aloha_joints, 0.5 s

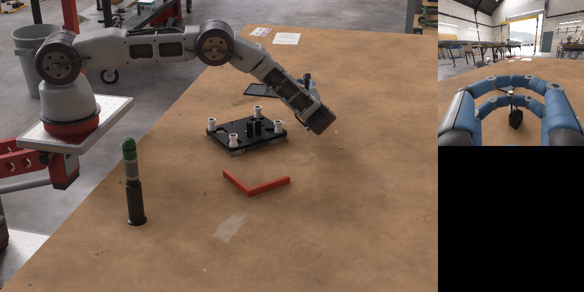R joints -18 81 55 83 97 -46, 853 447 87, -48 88 0, 88 48 0, 0, tips 18 -6 130, 18 5 129, -18 7 130, -18 -8 130. Torso joints 380. Base. Camera 1271 -1524 928, -29 84 -46, 95 31 -4
[-0.320, 1.410, 0.954, 1.445, 1.697, -0.806, 0.00, 0.018, -0.006, 0.130, 0.018, 0.005, 0.129, -0.018, 0.007, 0.130, -0.018, -0.008, 0.130, 0.380, 0.000, 0.000, 0.000]

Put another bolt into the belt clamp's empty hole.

[-0.319, 1.420, 0.942, 1.445, 1.696, -0.804, 0.00, 0.018, -0.001, 0.126, 0.018, -0.004, 0.123, -0.018, -0.003, 0.124, -0.018, 0.002, 0.124, 0.380, 0.000, 0.000, 0.000]
